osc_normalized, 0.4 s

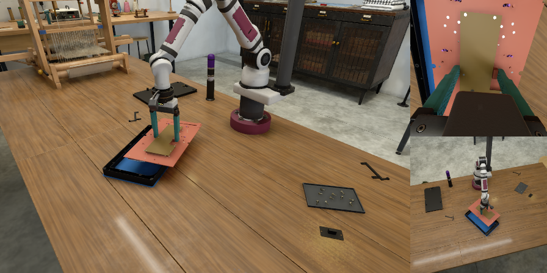R 392 -47 75, 0 0 -100, -52 86 0, 67. Camera 803 615 538, -57 -64 -52, -75 66 1

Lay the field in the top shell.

[0.088, -0.071, -0.004, 0.000, 0.000, 0.000, -0.41]
